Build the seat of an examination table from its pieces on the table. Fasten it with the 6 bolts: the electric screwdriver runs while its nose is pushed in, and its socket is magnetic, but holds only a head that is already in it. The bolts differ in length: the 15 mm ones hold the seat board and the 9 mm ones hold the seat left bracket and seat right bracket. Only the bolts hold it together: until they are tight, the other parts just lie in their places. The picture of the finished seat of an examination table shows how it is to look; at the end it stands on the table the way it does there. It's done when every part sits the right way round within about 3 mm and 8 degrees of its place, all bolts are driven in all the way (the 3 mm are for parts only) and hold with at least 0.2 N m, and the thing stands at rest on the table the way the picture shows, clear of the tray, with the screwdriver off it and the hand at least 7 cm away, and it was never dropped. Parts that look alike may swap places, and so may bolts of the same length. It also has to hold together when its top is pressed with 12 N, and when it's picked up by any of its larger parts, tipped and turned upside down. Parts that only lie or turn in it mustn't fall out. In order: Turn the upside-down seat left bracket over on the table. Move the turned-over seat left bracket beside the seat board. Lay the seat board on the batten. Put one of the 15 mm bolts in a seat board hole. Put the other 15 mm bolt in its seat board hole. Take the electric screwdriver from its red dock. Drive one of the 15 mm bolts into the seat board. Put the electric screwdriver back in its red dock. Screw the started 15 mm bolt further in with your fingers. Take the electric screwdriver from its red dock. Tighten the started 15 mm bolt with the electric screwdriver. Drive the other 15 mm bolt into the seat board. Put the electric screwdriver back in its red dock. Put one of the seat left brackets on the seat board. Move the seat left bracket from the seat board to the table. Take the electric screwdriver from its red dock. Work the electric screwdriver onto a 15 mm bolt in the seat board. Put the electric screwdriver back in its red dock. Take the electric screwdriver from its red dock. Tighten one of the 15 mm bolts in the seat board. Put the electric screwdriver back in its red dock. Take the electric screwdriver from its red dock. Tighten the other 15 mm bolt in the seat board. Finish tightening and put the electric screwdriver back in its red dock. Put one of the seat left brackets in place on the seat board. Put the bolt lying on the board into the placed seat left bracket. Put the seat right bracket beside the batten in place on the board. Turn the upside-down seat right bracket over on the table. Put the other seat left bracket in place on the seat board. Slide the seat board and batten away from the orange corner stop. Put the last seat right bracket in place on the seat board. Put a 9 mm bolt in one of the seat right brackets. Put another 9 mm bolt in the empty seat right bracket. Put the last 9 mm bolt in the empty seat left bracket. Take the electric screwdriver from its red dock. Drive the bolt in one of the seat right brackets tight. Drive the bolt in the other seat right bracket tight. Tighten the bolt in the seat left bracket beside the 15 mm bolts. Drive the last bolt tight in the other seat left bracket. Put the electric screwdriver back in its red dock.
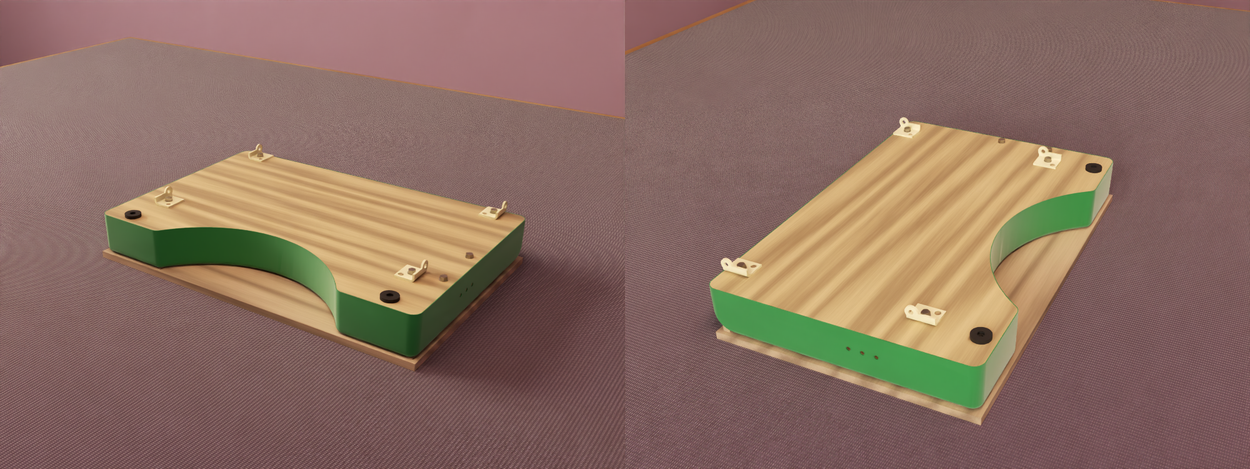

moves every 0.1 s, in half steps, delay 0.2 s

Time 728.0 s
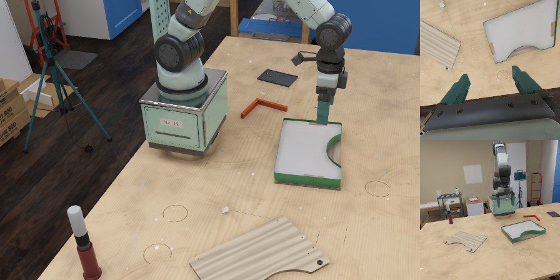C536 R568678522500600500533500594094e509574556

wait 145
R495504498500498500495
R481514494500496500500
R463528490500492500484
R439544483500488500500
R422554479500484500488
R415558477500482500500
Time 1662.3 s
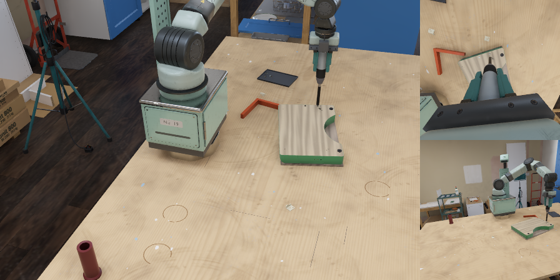C536 R586699622500600501598500479032e514610646

hold
hold
hold
hold
hold
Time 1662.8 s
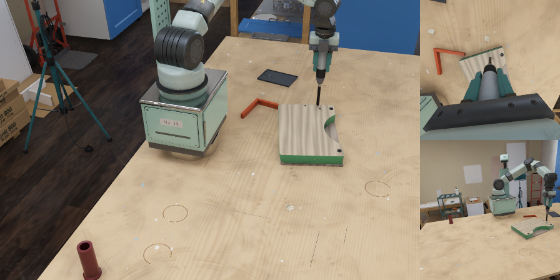C536 R586699622500600501598500479032e514610646

hold
hold
hold
hold
hold
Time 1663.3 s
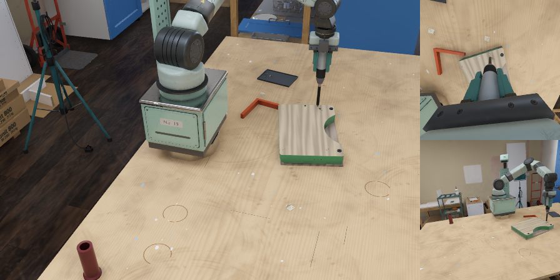C536 R586699622500600501598500479032e514610646

hold
hold
hold
hold
hold
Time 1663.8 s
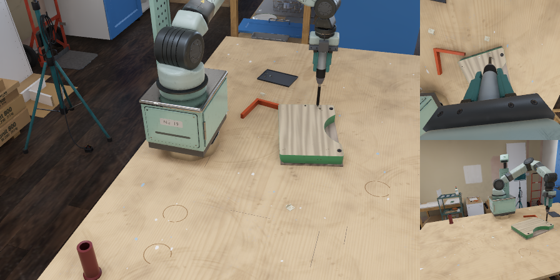C536 R586699622500600501598500479032e514610646

hold
hold
hold
hold
hold
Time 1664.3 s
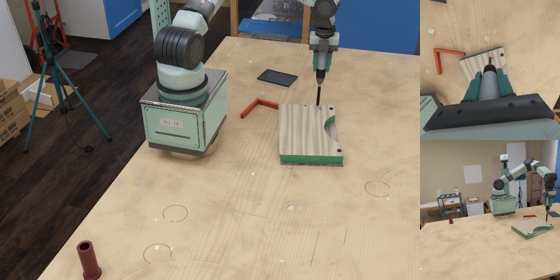C536 R586699622500600501598500479032e514610646

hold
hold
hold
hold
R501502502
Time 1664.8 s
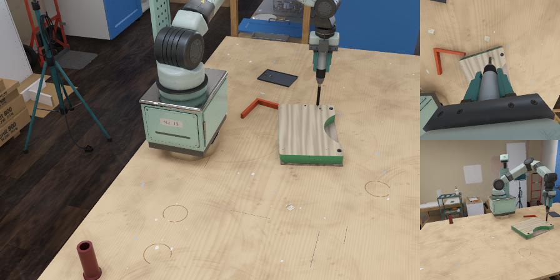C536 R586699622500600501598500479032e514610646

R500504506
R501506510
R502504512
R501502510
R501502510
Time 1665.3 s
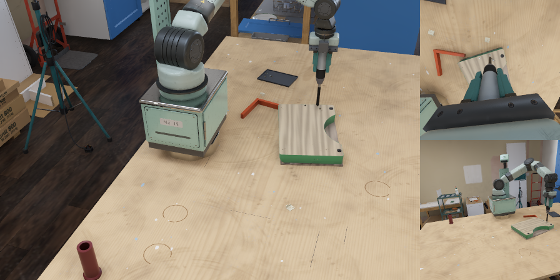C536 R586700624500600501598500479032e514610647

R501504508
R502504506
R501502502
R500502500
R500502500
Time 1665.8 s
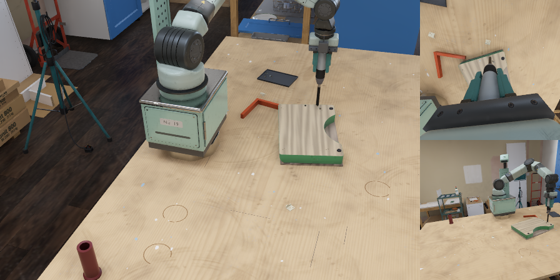C536 R586701626500600501598500479032e514611647

R500502500
R500504500
R500506500
R500506500
R500498500
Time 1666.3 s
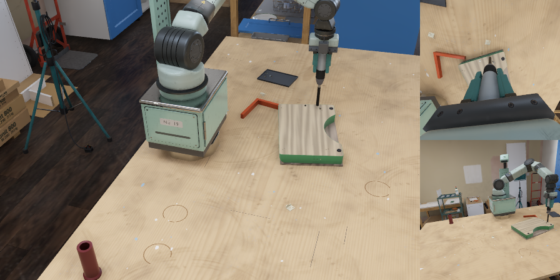C536 R586701626500600501598500479032e514612647

hold
hold
hold
hold
hold
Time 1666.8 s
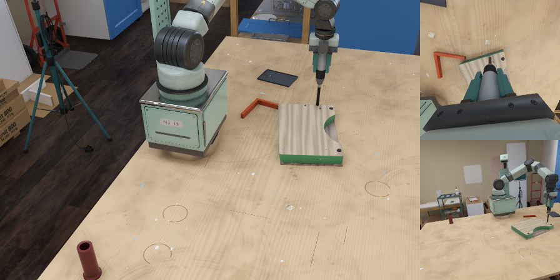C536 R586701626500600501598500479032e514611647

hold
hold
hold
hold
R500504500
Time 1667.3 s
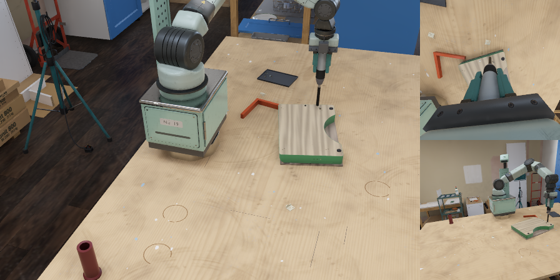C536 R586701626500600501598500479032e514611647

R500506500
hold
hold
hold
hold
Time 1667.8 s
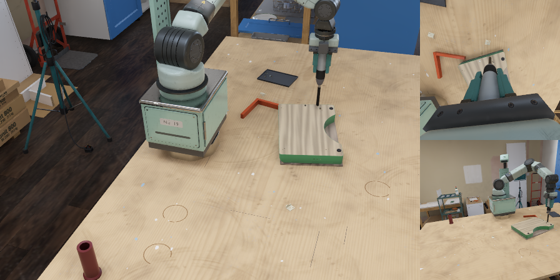C536 R586701626500600501598500479032e514612647

hold
hold
hold
hold
hold
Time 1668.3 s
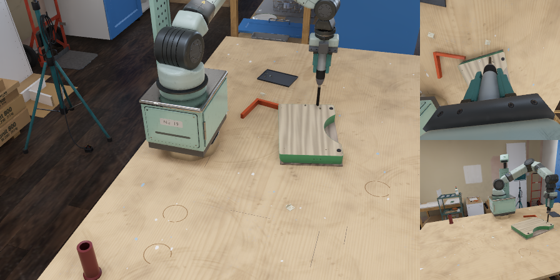C536 R586701626500600501598500479032e514612647

hold
hold
hold
hold
hold
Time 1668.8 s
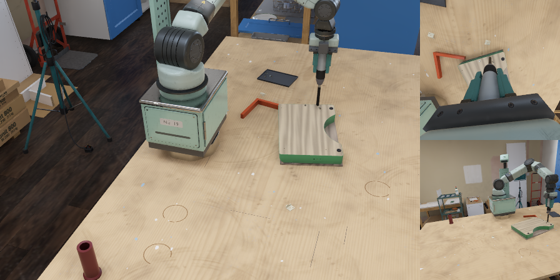C536 R586701626500600501598500479032e514611647

hold
hold
hold
hold
hold
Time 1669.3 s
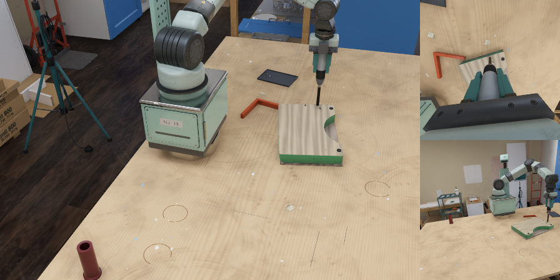C536 R586701626500600501598500479032e514611647

hold
hold
hold
hold
hold
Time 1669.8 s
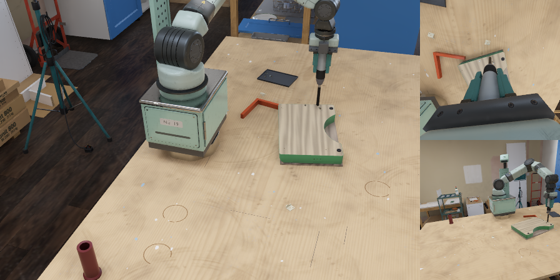C536 R586701626500600501598500479032e514611647

hold
hold
hold
hold
hold
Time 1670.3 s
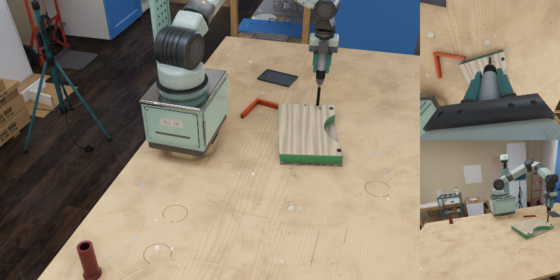C536 R586701626500600501598500479032e514611647

hold
hold
hold
hold
hold
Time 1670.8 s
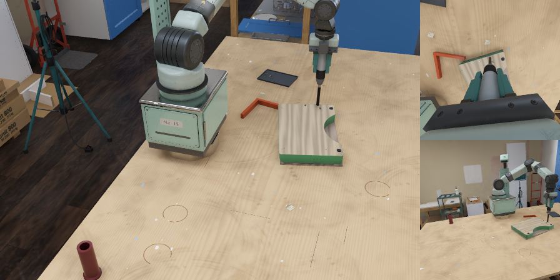C536 R586701626500600501598500479032e514611647

hold
hold
hold
hold
hold
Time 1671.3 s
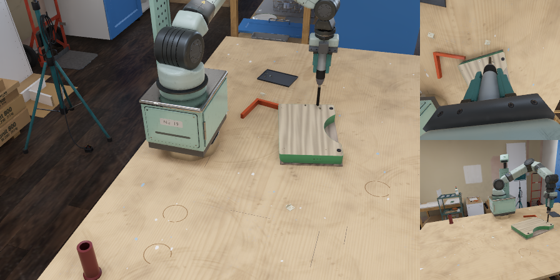C536 R586701626500600501598500479032e514611647

hold
hold
R498502501
hold
R498502501
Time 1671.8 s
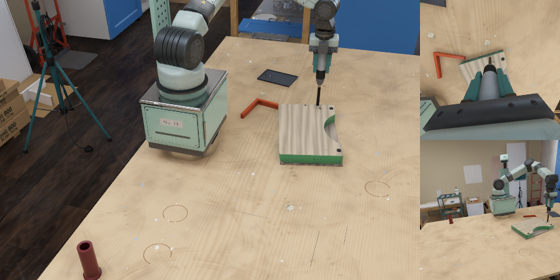C536 R586701626500600501598500479032e514611647

hold
hold
hold
hold
R500502500
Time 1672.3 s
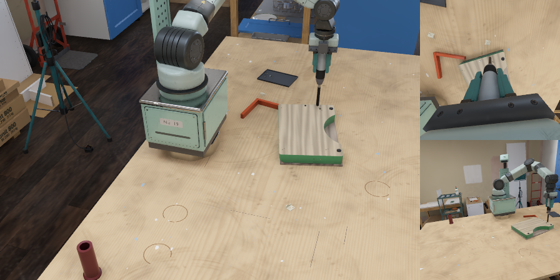C536 R586701626501600501598500479032e514611647

hold
hold
hold
hold
hold
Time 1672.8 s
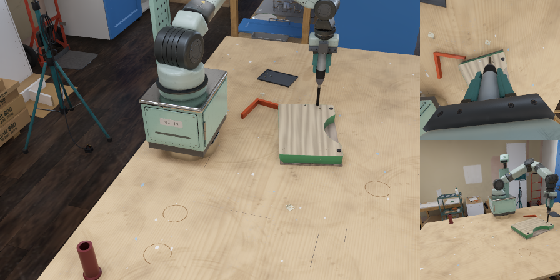C536 R586701626500600501598500479032e514611647

hold
hold
hold
hold
hold
